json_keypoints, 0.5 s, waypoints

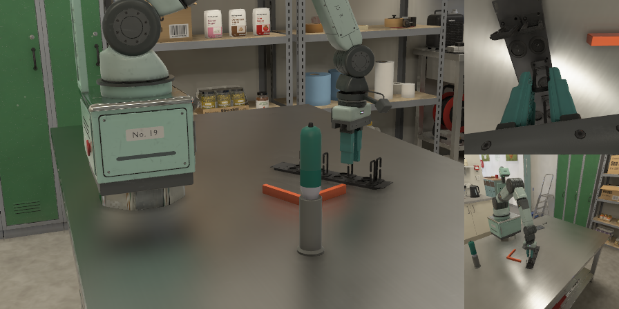R 471 -102 63, -2 -1 -100, -85 -53 2, 20. Camera -203 -1332 449, 29 92 -26, 95 -31 -3
{"arm": {"points": [473.1, -101.4, 182.9, 488.2, -91.6, 62.5, 453.9, -113.0, 63.3]}}

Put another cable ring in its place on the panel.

{"arm": {"points": [471.7, -102.1, 174.9, 478.2, -97.8, 54.7, 461.2, -108.3, 55.1]}}
